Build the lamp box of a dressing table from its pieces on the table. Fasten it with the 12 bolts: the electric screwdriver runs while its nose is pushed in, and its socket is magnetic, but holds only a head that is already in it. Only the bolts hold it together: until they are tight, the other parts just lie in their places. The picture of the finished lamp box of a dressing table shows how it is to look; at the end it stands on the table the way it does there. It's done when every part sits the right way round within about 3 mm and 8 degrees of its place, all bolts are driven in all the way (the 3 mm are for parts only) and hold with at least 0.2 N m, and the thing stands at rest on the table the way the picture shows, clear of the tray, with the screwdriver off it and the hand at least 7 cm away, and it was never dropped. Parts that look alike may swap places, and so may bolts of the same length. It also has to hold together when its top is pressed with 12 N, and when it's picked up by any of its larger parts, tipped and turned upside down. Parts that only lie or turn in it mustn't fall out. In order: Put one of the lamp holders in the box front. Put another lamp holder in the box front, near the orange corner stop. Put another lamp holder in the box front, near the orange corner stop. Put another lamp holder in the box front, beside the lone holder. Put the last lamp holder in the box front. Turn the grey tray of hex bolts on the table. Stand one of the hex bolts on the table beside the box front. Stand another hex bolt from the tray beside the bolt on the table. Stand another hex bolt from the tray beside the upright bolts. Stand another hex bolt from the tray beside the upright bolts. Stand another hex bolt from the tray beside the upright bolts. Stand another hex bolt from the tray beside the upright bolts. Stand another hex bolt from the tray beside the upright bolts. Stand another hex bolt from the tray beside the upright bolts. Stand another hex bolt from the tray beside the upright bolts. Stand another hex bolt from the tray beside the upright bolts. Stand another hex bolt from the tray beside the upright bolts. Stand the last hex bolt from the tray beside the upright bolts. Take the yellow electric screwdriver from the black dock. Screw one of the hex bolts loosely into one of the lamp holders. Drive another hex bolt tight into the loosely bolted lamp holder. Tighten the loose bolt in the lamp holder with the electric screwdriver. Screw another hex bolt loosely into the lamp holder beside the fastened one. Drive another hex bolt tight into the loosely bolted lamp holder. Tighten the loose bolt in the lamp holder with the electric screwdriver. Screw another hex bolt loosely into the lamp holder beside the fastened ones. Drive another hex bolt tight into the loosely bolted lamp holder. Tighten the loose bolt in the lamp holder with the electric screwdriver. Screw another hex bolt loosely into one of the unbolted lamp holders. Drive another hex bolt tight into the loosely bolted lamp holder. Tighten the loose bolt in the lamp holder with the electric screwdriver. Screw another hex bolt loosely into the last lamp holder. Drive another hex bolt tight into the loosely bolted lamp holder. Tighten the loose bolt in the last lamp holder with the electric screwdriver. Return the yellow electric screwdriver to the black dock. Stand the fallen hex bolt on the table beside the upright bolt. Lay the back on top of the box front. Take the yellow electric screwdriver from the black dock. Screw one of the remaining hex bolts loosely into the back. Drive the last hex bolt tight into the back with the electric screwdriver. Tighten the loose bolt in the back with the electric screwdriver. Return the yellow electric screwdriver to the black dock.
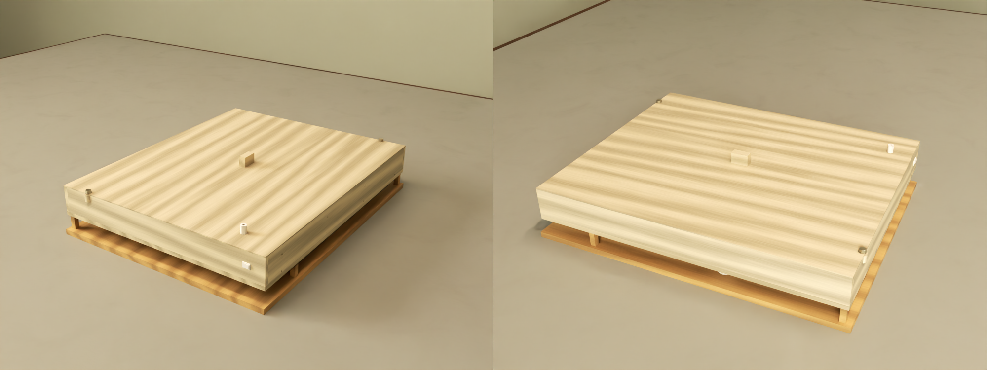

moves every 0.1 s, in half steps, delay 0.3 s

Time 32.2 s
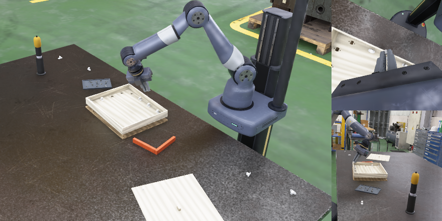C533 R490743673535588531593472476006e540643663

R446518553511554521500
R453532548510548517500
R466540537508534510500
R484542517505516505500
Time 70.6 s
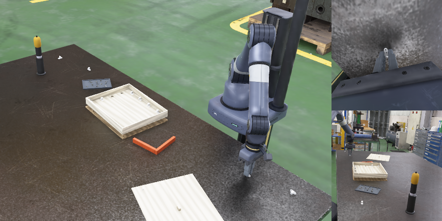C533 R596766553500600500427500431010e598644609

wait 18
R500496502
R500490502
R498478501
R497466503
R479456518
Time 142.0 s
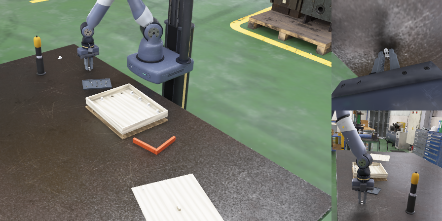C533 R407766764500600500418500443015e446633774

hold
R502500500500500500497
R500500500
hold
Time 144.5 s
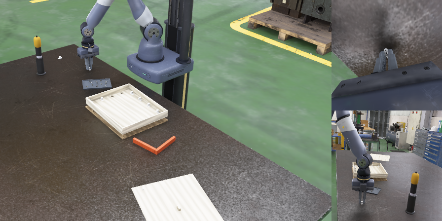C533 R407766764500600500418500443009e445633774

R512460484
R531458456500498500500
R549462432
R559470419500498500500
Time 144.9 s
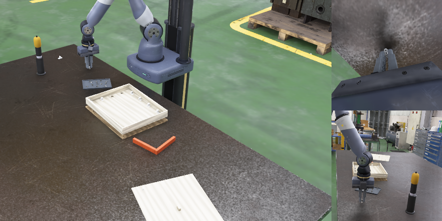C533 R407762764500600500418500443009e449631775

R561480418500496498500
R562484414
R562484414498498500500
R564484413498498500500
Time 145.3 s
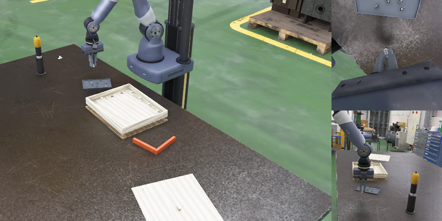C533 R416754750499600500419499442009e460626771

R566486413498496500500
R565486411
R567486411499498498500
R565490411499498498500
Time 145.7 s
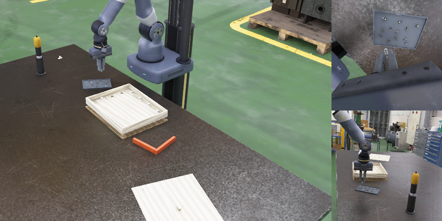C533 R430751732499600501420500440009e468625765

R564492413
R562494414498496500500
R562498414
R556512421
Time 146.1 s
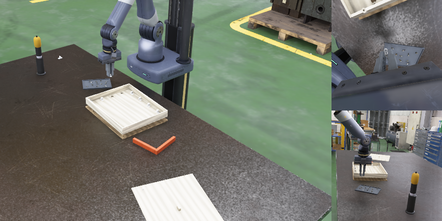C533 R444748712499600500421500438009e474626759

R544526439500498498500
R522536468
R506538493
R499526504
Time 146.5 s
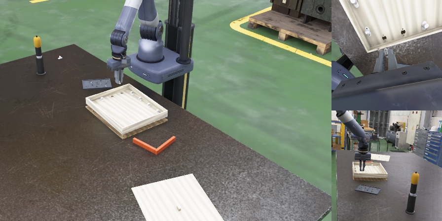C533 R457748694499600500422499437009e478629749

R499514504
hold
hold
hold
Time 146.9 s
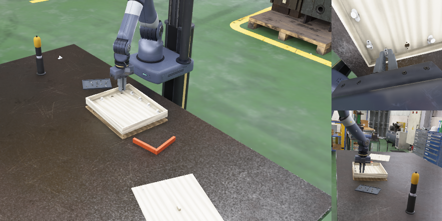C533 R460756690500600501423500436009e477632742

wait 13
R500500502
R500504502
R499510504
R499512504
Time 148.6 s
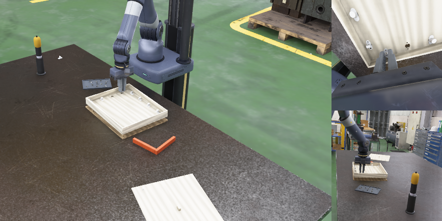C533 R460756690500600500423500436009e477633741

R499512504
hold
hold
hold
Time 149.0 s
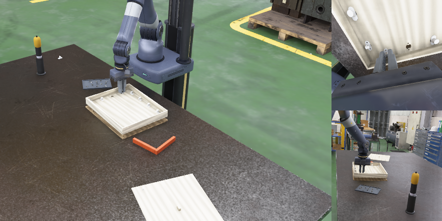C533 R460759690500600500423500436009e476633740

R500498502500500500507
hold
hold
hold
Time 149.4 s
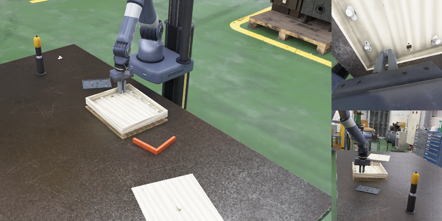C533 R460759691500600500423500436011e476634740

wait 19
R500498502
R500494502
R500488502
R500472502
R494458509498500500540
R475444527498502500540
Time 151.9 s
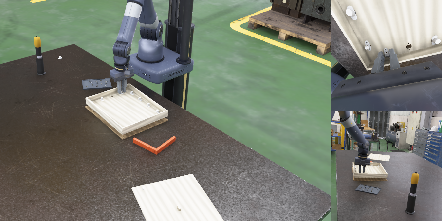C533 R459759691500600500423500436016e476634740

R456444547500504500540
R440452560500506500533
R430464569500508500500
R424476574502508500500
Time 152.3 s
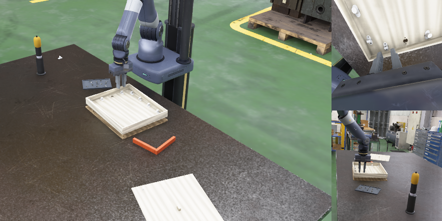C533 R457750693500600500422500437027e477630747

R427484573502506500500
R427488573501506502500
R427488573500508502500
R424492574500508500500
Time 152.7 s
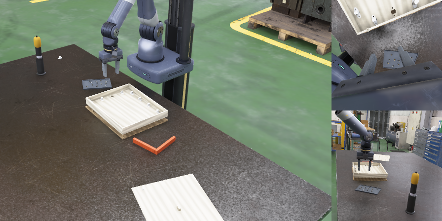C533 R443742707500600500419500441060e475625759

R423494574502508500500
R423496574502506500500
R424496574501506502500
R425494572501508502500
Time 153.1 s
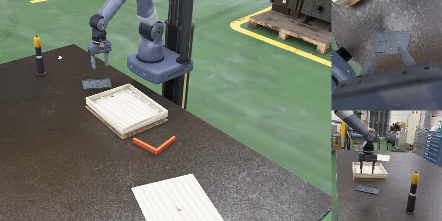C533 R427740723500600499416500446060e471624767

R424494574502508500500
R424496576500508500500
R422498576500508502500
R424496574501506502500
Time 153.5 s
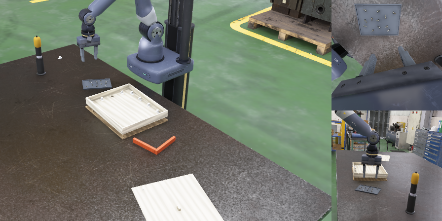C533 R411739739500600500413500450060e466624771

R425496572502506500500
R422498576502508500500
R424500576502508500500
R427502573502508500500
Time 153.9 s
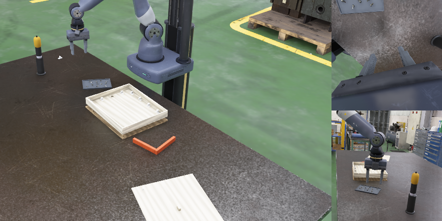C533 R394738756500600499411500455060e458627776

R425504572500508502500
R424510574500506502500
R429516571502506500500
R437526563502506500500
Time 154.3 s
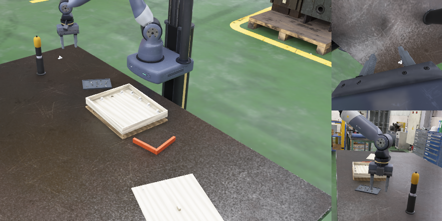C533 R378737772501600500408500461060e447631781

R453532548500504502500
R472532530500504502500
R488526514
R495518505
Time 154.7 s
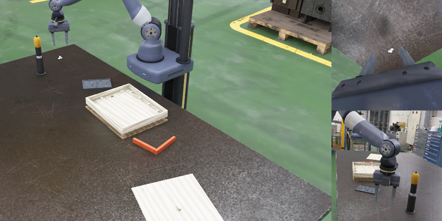C533 R362741787501600500406501465060e435639787

R498510501
hold
hold
hold
